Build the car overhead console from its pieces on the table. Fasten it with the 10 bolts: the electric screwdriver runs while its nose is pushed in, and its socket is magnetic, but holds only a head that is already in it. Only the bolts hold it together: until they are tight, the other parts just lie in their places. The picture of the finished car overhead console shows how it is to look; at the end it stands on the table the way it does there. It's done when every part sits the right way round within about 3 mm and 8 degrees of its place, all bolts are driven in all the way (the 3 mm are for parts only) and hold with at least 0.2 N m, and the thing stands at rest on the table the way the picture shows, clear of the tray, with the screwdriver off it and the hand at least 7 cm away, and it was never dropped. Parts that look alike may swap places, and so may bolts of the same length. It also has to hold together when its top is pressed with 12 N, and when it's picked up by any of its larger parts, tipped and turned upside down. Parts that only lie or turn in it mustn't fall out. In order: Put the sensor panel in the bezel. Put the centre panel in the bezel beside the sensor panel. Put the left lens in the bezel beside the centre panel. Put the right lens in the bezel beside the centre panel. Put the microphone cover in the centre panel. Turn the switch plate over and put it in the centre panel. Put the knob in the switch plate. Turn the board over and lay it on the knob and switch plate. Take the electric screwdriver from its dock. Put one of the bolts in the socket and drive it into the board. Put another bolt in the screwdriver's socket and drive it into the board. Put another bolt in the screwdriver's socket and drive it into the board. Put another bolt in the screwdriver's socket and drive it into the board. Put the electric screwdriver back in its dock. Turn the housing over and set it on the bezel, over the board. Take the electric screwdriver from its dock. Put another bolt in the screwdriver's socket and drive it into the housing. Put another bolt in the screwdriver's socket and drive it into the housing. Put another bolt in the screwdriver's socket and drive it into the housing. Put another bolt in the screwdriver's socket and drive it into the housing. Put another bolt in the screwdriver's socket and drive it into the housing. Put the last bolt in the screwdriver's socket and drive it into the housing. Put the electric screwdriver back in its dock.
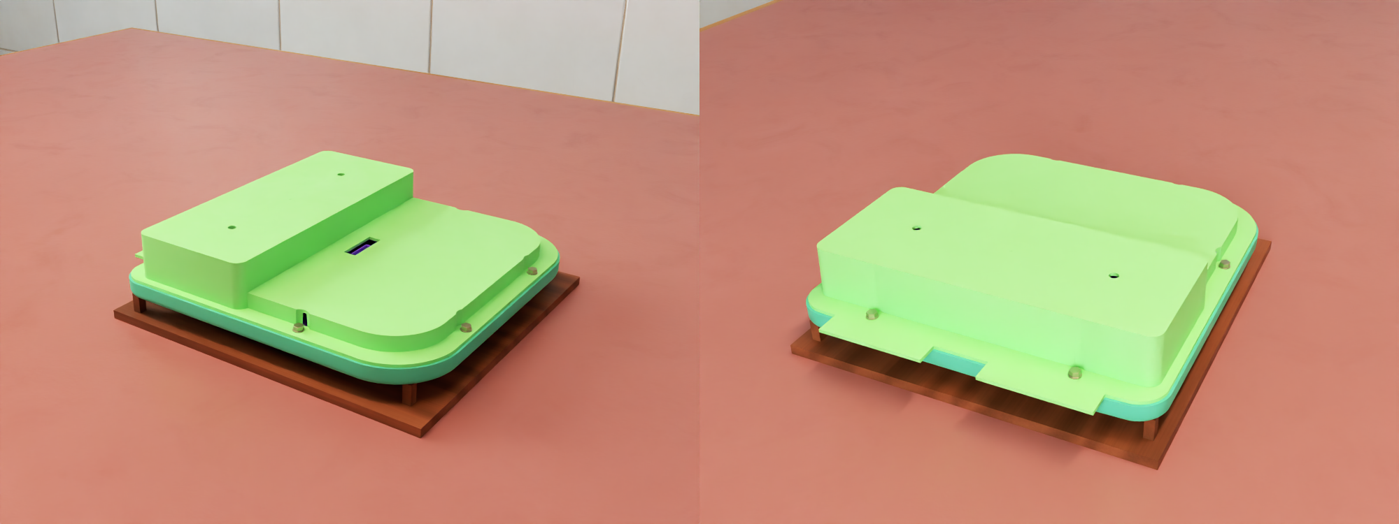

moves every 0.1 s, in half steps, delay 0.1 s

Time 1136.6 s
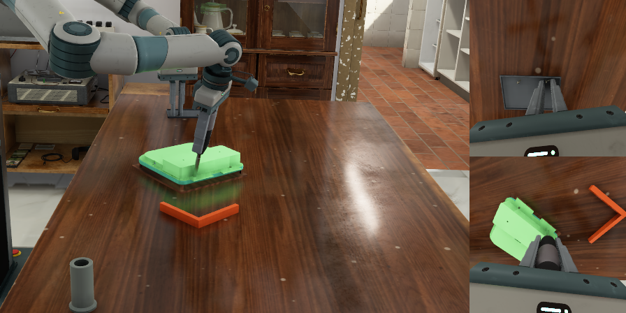C520 R484635645480596522468515406035e419567594 L455663812499600499405499468015e403580878

R512506484524500518500
R511506487521500515500
R510502491513500511500 L498502501
R507496494
R505478496
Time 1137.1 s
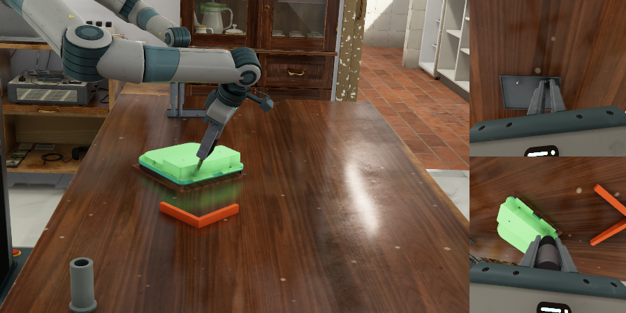C520 R486636642468587536465525410035e424569599 L455663812500600500405500467012e403580878

R507458496
R500434515501502498500 L499496502498506501500
R490420544503502495500 L501488504498512501500
R476418579504502493500 L503484510498530501500
R464426601506502490500 L504486513500550500500
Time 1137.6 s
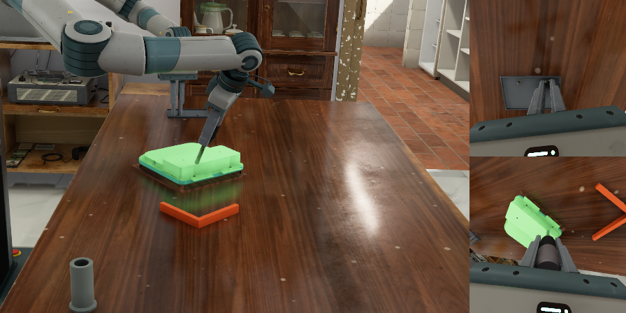C520 R487627645470588537465526410035e424566598 L455662812499600499404499471012e403579878

R461440615507504490500 L503492518500564500500
R462452618507504488500 L505498517500566500500
R463464620507504488500 L506500515499554498500
R460472623507504488500 L503504512500540500500
R456482626507504488500 L500510506500524500500
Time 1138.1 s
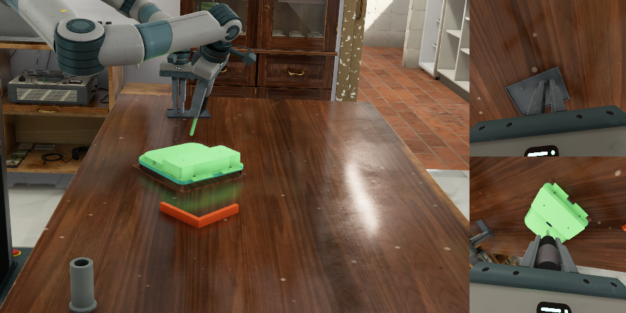C520 R479616668479589540465532412035e422565596 L457661815499600499401499512012e404576879

R455490629507504488500 L499514502500512500504
R454494631507504488500 L498512501
R454494631507502488500 L498508501
R456496631509502487500
R459502630509504487500
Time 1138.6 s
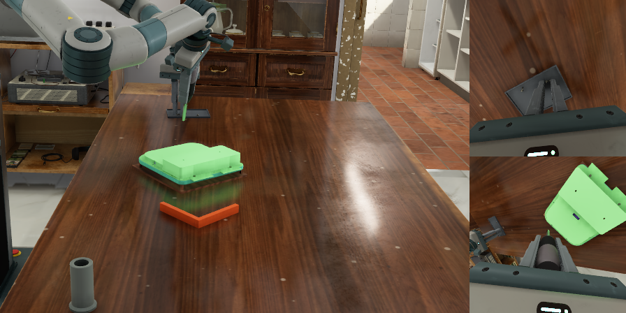C520 R470615695488589544466539414035e424570600 L457663815499600500402499520016e404576879

R461514627507504488500 L498494501500494500500
R460524623506504486500 L496482499500486500500
R458534618504504486500 L496476499500464500500
R458540611505504488500 L493478498500440500500
R463544600506502490500 L491486496500416500500
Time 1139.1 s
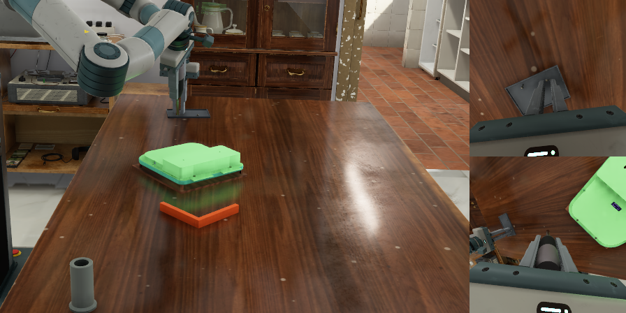C520 R462620721498588548468545417035e430580611 L457661815499600499400500508016e404575880

R474546586504502491500 L490492494500400500500
R485544564 L492492494500390500500
R491540544 L490492494500386500500
R496528524502500499500 L488492495500386500500e491518496
R497516511502500499500 L488494495500386500500
